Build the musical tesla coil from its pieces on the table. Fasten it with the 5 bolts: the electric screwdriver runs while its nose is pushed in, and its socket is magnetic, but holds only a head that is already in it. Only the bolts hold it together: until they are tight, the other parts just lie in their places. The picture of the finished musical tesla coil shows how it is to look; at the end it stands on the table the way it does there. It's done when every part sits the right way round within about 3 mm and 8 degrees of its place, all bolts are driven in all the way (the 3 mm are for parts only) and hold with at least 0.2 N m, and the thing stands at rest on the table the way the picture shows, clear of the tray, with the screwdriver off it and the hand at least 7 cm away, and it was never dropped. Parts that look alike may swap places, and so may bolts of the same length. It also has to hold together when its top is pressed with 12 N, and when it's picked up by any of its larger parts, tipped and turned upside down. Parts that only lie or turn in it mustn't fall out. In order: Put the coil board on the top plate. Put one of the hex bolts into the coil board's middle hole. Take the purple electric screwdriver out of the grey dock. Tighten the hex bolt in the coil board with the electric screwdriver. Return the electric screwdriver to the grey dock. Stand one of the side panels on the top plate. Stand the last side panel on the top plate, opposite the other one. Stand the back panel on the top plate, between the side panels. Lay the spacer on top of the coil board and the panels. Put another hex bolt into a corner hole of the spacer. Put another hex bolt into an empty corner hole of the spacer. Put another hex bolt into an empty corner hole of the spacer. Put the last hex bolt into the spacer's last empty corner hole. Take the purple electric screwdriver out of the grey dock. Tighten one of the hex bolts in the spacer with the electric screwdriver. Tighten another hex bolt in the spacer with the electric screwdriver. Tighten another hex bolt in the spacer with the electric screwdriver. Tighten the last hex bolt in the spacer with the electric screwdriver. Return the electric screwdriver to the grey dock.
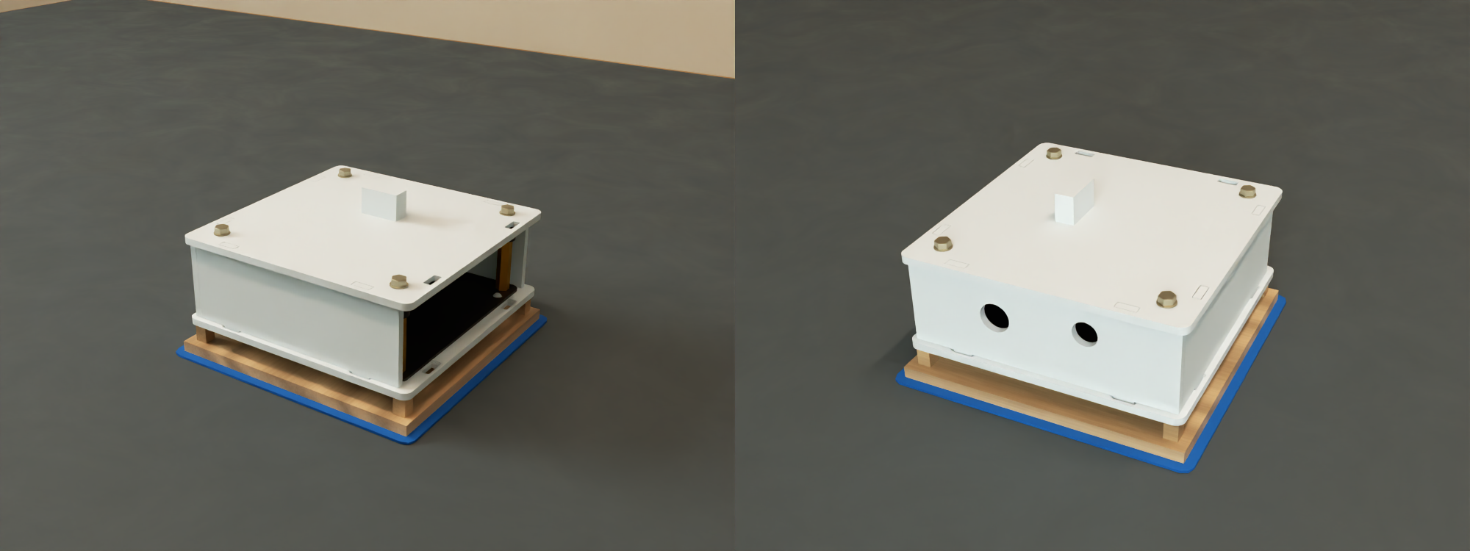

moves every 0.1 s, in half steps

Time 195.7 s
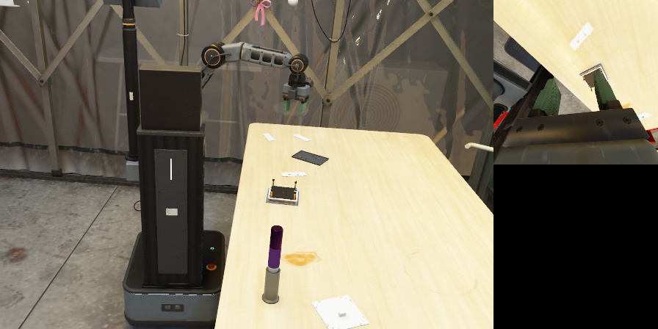C524 R558647705501600500588499453056e476597726

hold
hold
hold
hold
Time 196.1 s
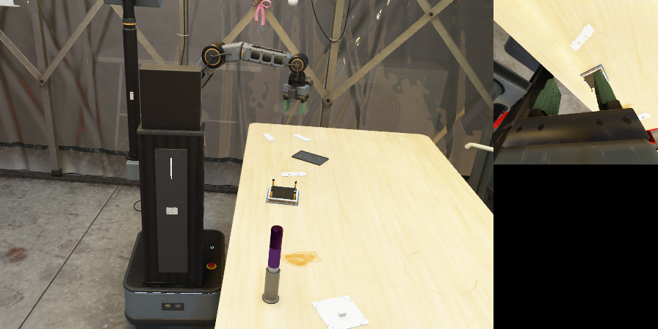C524 R558647706501600500588499453056e476597727

hold
hold
hold
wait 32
R498506511499494498507
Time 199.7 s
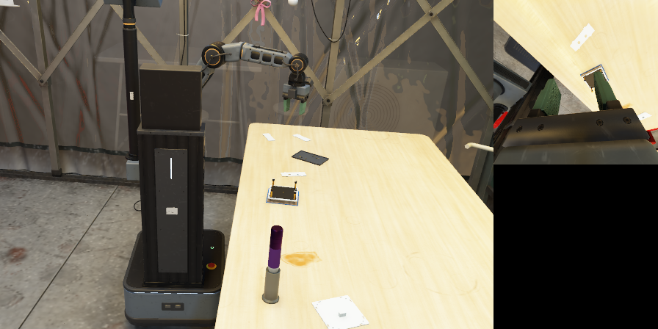C524 R558647706501600500588499453056e476597727

R494516535496480491500
R489524560495466484516
R486532576491458482500
R484538582488454482511
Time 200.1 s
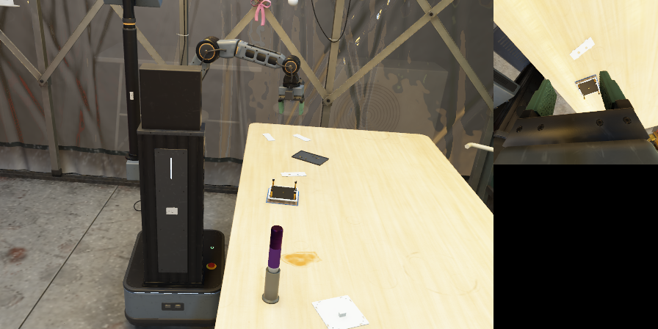C524 R556652717511599497596489473072e468592732

R485540586487450480500
R483540588482448480504
R480540587478450481500
R478540586476452482500
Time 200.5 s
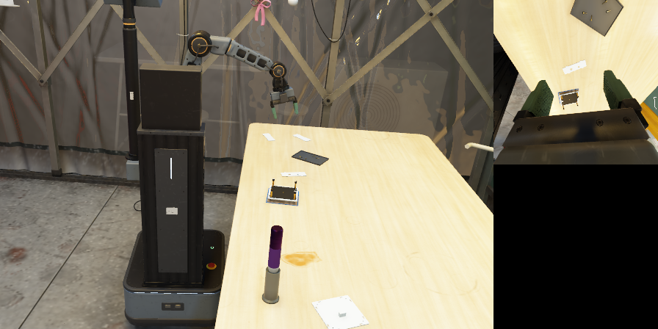C524 R553661736528596490596474513084e458588738

R478540586474452481500
R480540590474454481500
R481538591475454483500
R480536590476454485500
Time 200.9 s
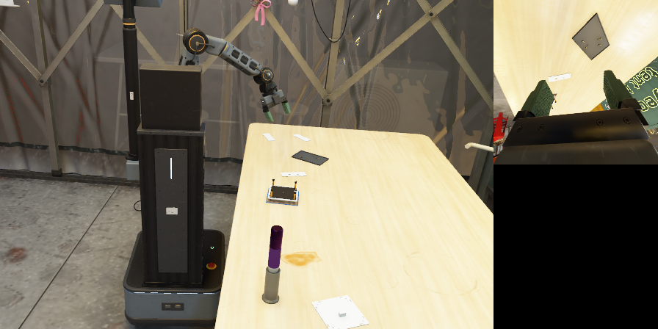C524 R548670755545588484580469551084e453587743

R477536589479456483500
R475538590481454482500
R477540589483454482500
R479544588483454482500
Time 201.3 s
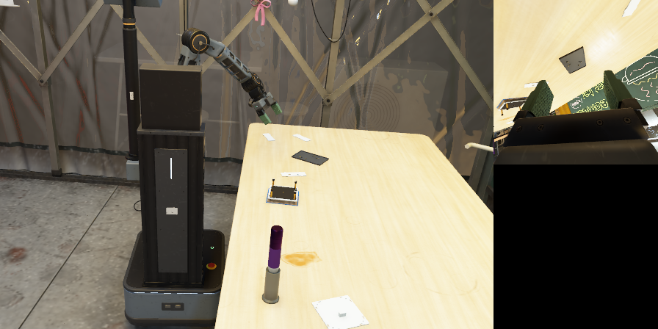C524 R543678775561579489553470579084e454587748

R481548584483452482500
R483552580483452482500
R489556574483452485500
R491558570480452484500
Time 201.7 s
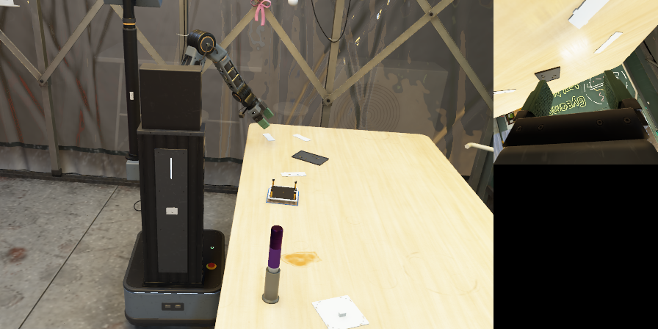C524 R539690793572570503518478596084e459591757

R493560567481452482500
R493558562481456482500
R496552555483462482500
R496544545486470483500
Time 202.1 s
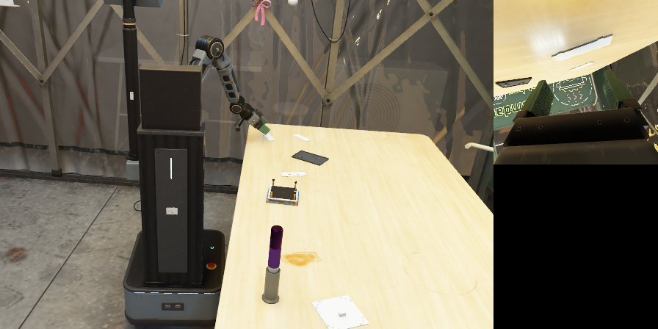C524 R537702806577562518483492598084e468598768

R498532533488478486500
R500520522493486490500
R501508509498494497500
hold
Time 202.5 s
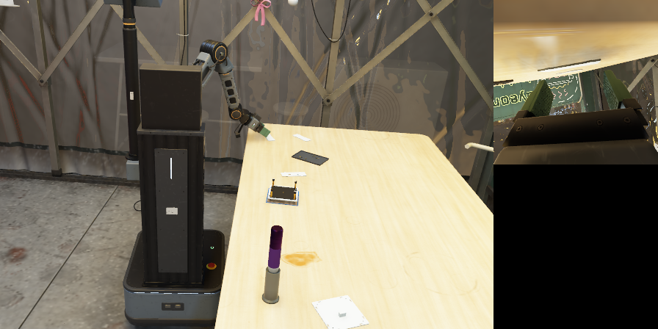C524 R537707812578558523472499596084e471603773

hold
R502500499
hold
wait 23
R503504498
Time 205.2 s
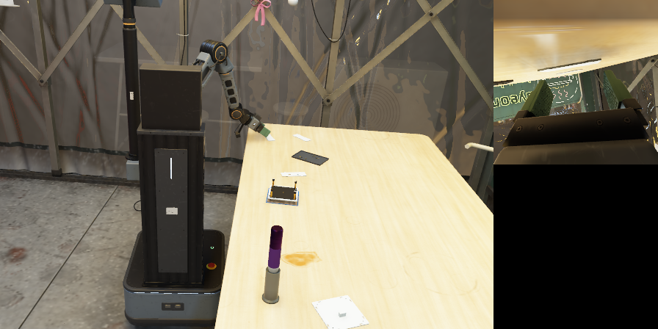C524 R537707811578558523472499596084e471603773

R505506497
R505508497
R505508497500498500500
R507508496
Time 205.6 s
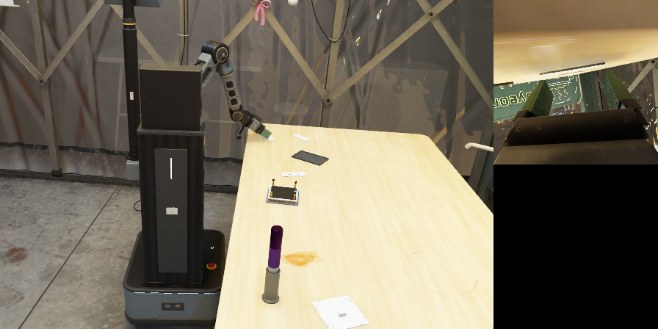C524 R539709811578558524471499596084e472604773

R505508497
R503508498
R502508499
R500508500
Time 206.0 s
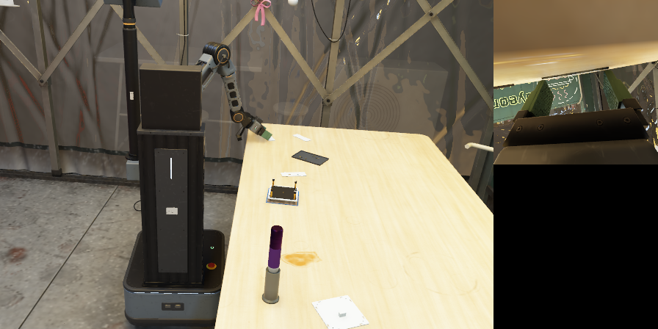C524 R539711810578558524471499596084e474605774

R500508500
R500508500
R500508500
R500500500
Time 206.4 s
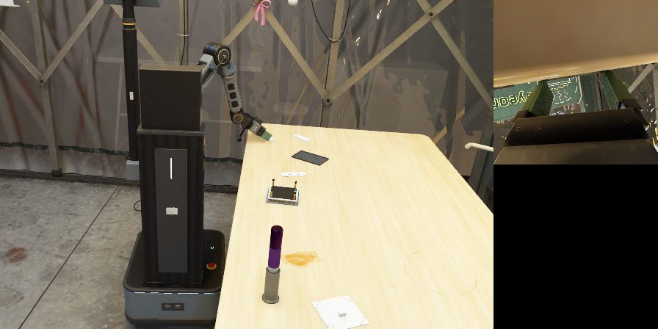C524 R539712810578557524471500596084e474606775

hold
hold
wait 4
R503500501
R506500501
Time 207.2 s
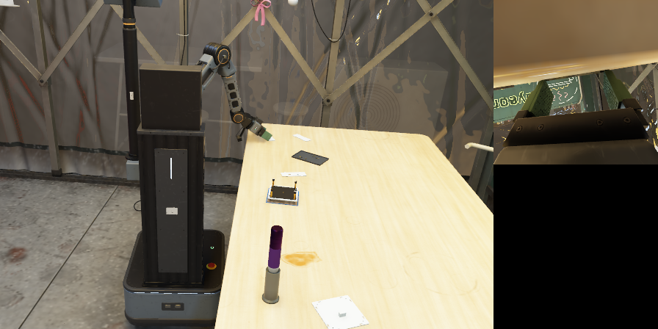C524 R540712810578558524471499596084e474606774

hold
R503500501
R502500499500500500493
hold
hold
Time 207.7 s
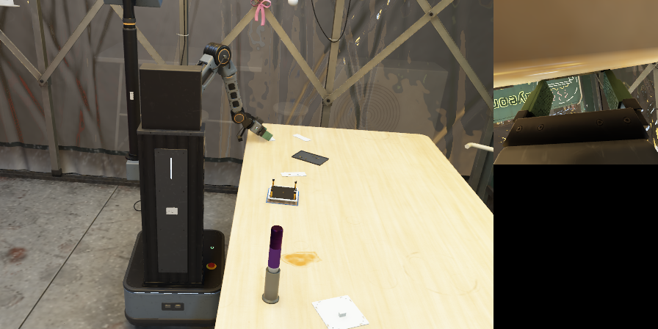C524 R540712810578558524471500596084e475606774

R500500500500500500504
hold
R500500500500500500493
hold
hold
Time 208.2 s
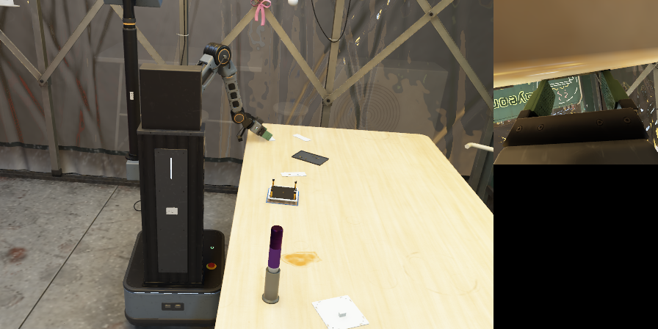C524 R540712810578558524471500596078e475606774

hold
hold
R500500500500500500493
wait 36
R500498500
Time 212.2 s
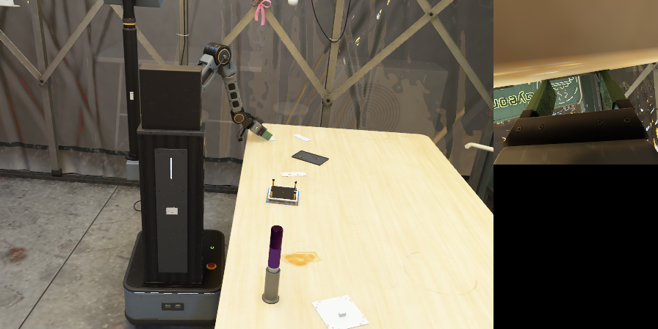C524 R540712810578558524471499596073e475606774

R501488497502502499500
R502476492503506501500
R503468479508512504500
R503466465513520506500
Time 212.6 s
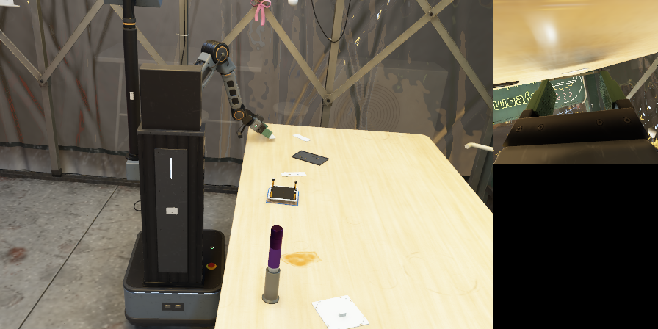C524 R541706807579558521478495597073e472603771

R504470447519528507500
R505476435522536507500
R508478425525542505500
R510478420527544504500
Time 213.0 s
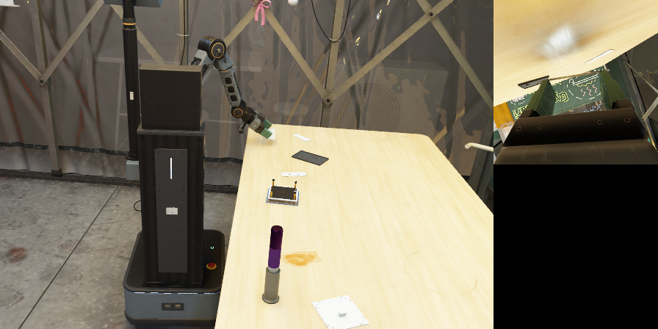C524 R542701792580559509506477597073e469597764

R510480417528544503500
R510480417527544501500
R510480420528544499500
R508480421529544497500
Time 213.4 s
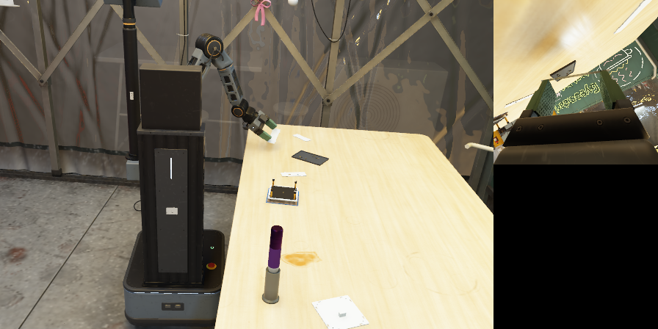C524 R544696774581559496536457583073e467594756

R507484426531544499500
R506488432532544501500
R505492442534542501500
R505496449535542503500
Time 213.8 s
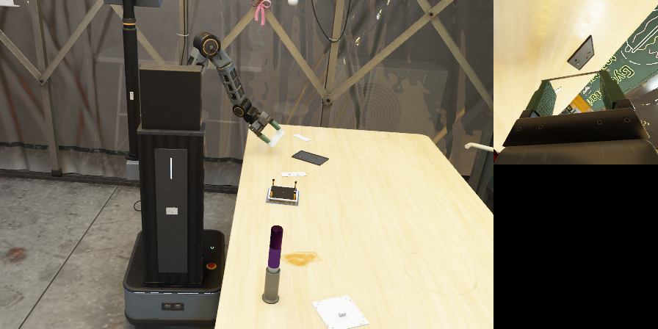C524 R545694760577562485559439553073e465591751

R505500456535544506500
R504504459536544507500
R504504459536544507500
R504504459535544506500
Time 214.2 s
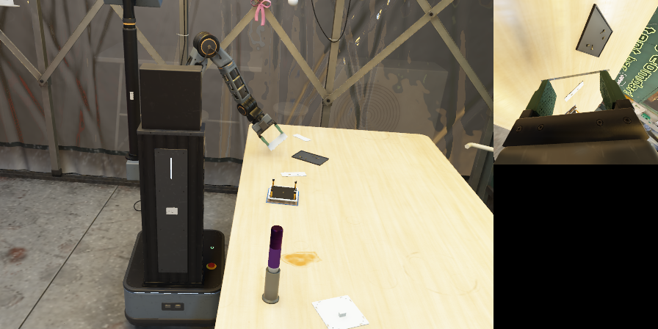C524 R546695751568570479573433513073e464591747

R503502460534546504500
R503502460531548504500
R503504460528550503500
R503504460528550503500
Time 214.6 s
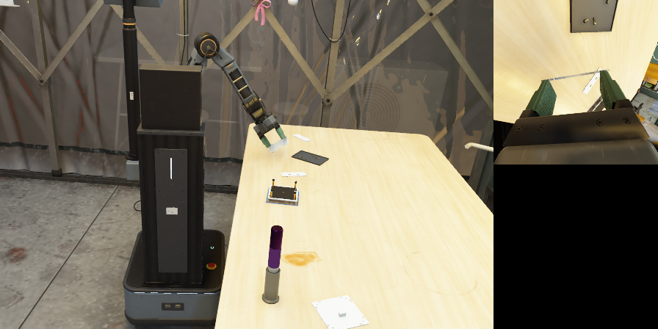C524 R546696742557578473571437469073e465591744

R503502460525550502500
R504502459524552501500
R505502461522554500500
R504502459521554498500
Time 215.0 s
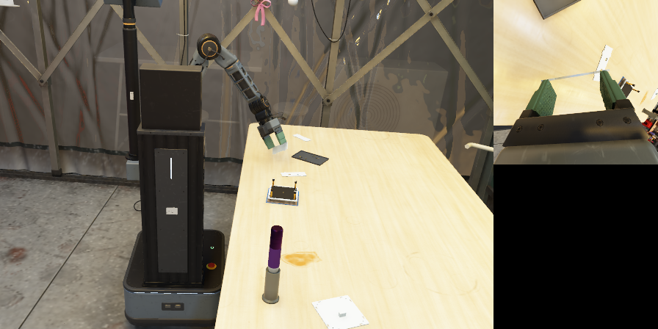C524 R547696733545583468552446433073e467592742

R503502457518554498500
R503502457517554496500
R501502458514556496500
R503500457513556494500
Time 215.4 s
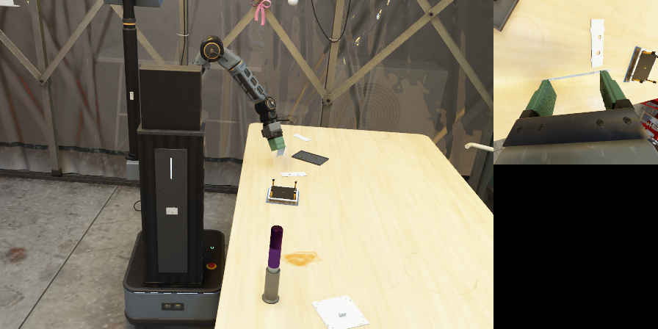C524 R548696724533586462517455412073e471593740

R504500455512556492500
R503502453508556490500
R504502452504556488500
R505502449504556488500
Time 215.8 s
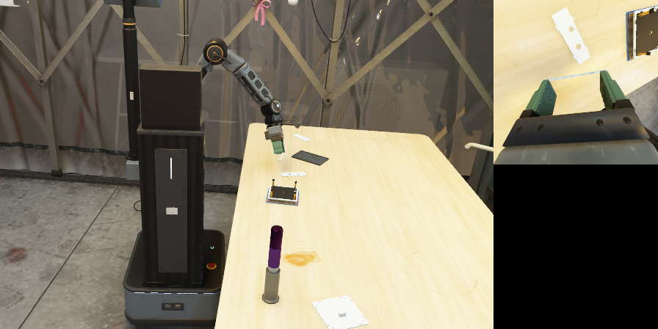C524 R549697713521587455475461412073e475595737

R505502446503556483500
R504502445501554483500
R504502445500554481500
R504502445498554479500
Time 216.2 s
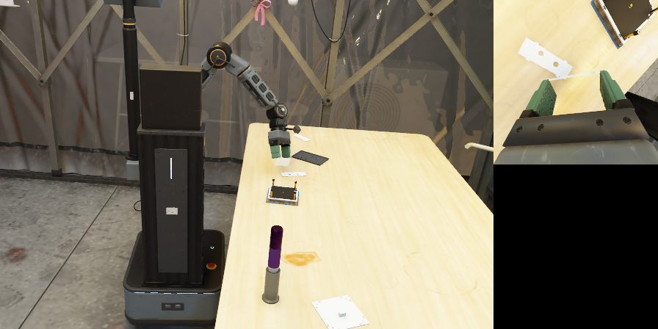C524 R549697701513585449436468430073e479598734

R504504445496554479500
R506504443496554479500
R506504443493554478500
R504502445492554477500
